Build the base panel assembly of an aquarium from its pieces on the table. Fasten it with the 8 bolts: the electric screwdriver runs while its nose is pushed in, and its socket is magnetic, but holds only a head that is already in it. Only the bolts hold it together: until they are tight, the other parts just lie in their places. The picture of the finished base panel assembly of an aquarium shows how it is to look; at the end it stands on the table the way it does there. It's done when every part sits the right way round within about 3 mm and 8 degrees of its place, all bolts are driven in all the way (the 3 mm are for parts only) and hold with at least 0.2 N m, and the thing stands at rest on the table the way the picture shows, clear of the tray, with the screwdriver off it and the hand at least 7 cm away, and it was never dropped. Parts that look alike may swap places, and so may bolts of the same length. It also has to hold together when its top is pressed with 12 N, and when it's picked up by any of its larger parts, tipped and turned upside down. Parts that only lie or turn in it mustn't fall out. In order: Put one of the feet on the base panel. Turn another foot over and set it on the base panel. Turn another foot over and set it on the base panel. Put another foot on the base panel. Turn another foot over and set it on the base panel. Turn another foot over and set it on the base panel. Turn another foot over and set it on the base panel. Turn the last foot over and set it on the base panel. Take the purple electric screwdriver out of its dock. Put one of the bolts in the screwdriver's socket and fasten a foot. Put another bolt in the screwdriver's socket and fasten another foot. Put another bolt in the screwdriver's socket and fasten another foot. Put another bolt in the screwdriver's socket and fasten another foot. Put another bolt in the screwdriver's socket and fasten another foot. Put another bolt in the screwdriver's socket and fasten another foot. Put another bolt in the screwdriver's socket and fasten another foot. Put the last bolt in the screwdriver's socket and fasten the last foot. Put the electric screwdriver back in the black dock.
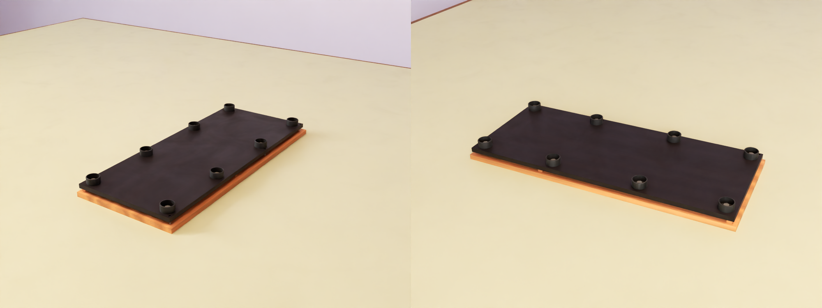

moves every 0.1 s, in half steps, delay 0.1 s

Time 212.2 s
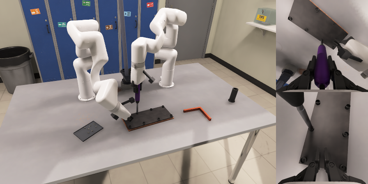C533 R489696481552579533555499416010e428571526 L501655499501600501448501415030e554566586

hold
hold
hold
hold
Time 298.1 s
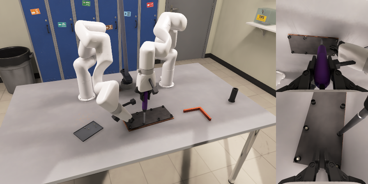C533 R490696477552579534555500416010e437574529 L512653475501600499412500453030e551571572

hold
L500502500
hold
hold
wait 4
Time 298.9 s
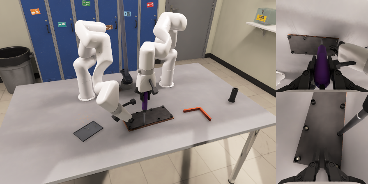C533 R490696477552579534555500416010e437574529 L512653474501600499412501453030e551572571

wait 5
L500502500
L500506500
L500508500
L500512500
hold
L501512502
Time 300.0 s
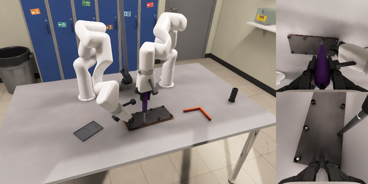C533 R490696477552579534555500416010e437574529 L511654474501600499412501453030e551572571

L501510502
hold
hold
hold
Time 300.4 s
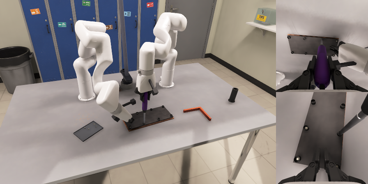C533 R490696477552579534555500416010e437574529 L512654474501600499412501453030e551572571

hold
hold
hold
hold
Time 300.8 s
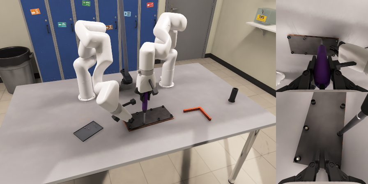C533 R490696477552579534555500416010e437574529 L512654474501600499412501453030e551572571

hold
L500510500
hold
hold
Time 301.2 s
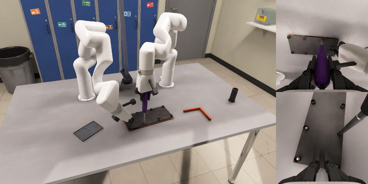C533 R490696477552579534555500416010e437574529 L512654474501600500412501453030e551572571

hold
hold
hold
hold
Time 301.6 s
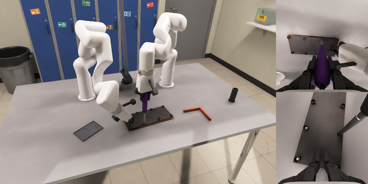C533 R490696477552579534555500416010e437574529 L512654474501600500412501453030e551572571

L501510502
hold
hold
hold
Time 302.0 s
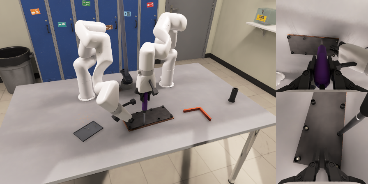C533 R490696477552579534555500416010e437574529 L512655474501600499412501453030e551572571

hold
hold
L500510500
hold
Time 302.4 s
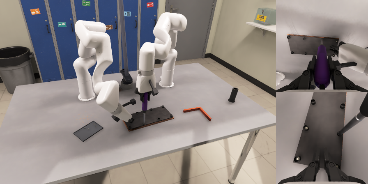C533 R490696477552579534555500416010e437574529 L512655474501600499412501453030e551572571

hold
hold
hold
hold
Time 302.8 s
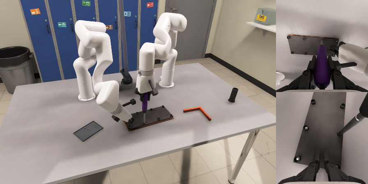C533 R490696477552579534555500416010e437574529 L512655474501600500412501453030e551572571

hold
hold
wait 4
L501504502
L501496502
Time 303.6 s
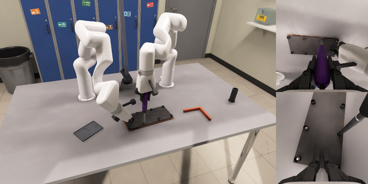C533 R490696477552579534555500416010e437574529 L512655474501600499412501453030e551572571

L500494500
L500492500
L500490500
L500488500
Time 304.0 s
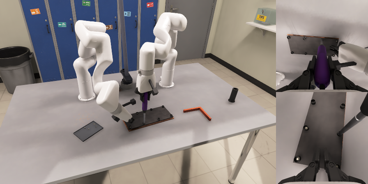C533 R490696477552579534555500416010e437574529 L512654474501600499412500453030e551572571

L499478498
L500474500
L501468502
L500460500
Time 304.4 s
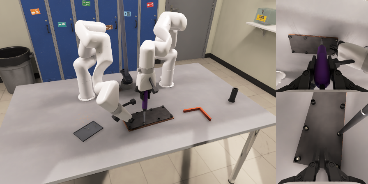C533 R490696477552579534555500416010e437574529 L512651475501600500412501453030e552571572

L500468500
hold
hold
hold
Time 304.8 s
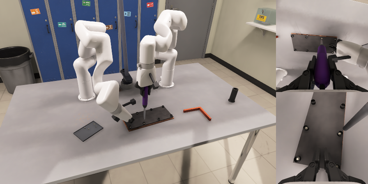C533 R490696477552579534555500416010e437574529 L512645475501600499412500453030e552571573

hold
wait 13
R498502501
R497494502501502502497
R494484501502504503497
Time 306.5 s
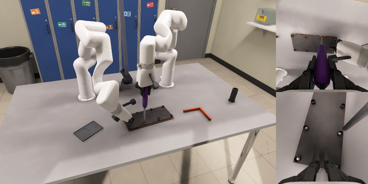C533 R490696477552579534554500416010e437574529 L512646475501600499412500453030e552571573

R492476498506508506503
R485480497512514512505
R476488498515520517500
R472494496517524520500
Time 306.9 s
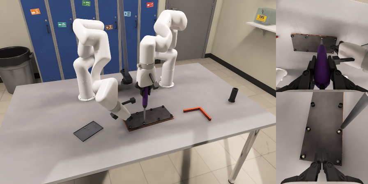C533 R488692477550580534547508412005e434572530 L512646475501600499412500453030e552571573

R470498497518526522500
R470500497518528522500
R467500496518528522500
R468500498518526522500e506502503
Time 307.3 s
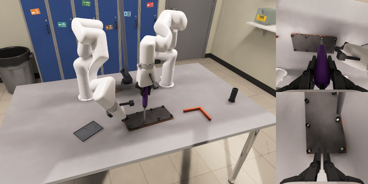C533 R482691476544583535527525407006e433571531 L512646475501600499412500453030e552571573

R469500495518526522500
R472500496516528523500
R470500497516528523500
R470498497515528521500
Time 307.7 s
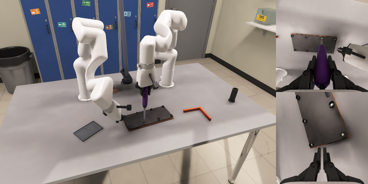C533 R476691476538585537503539408006e434572532 L512646475501600499412500453030e552571573

R467500496513528522500
R470500497514528524500
R471500498514528524500
R470500497514528524500
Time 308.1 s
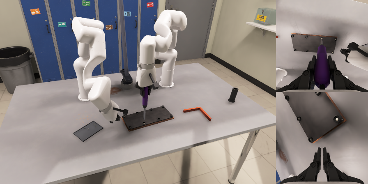C533 R469691475531586539478547414006e433572532 L512646475501600499412500453030e552571573

R469500495513528522500
R471500494511528523500
R469500495510528524500
R470500497510528524500
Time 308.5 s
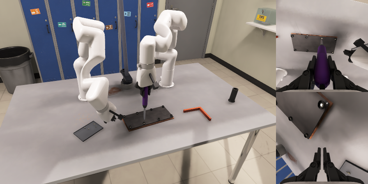C533 R463691474525587541453548426006e434572531 L512646475501600499412500453030e552571573

R468502498510530524500
R470500497510530524500
R468500498511530526500
R467500496510530524500
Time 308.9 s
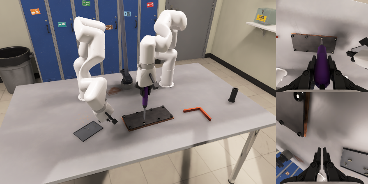C533 R457691473519588543431543442006e435573531 L512646475501600499412500453030e552571573

R467500496508528525500e519510501
R470500497508528525500
R473498497507528524500
R467500496505530525500
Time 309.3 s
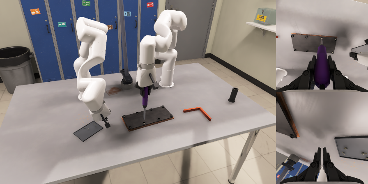C533 R451691473512588545414532461006e439574531 L512646475501600499412501453030e552571573

R470500497505528525500
R470500497506528526500
R469500495505530525500
R471502498503528526500
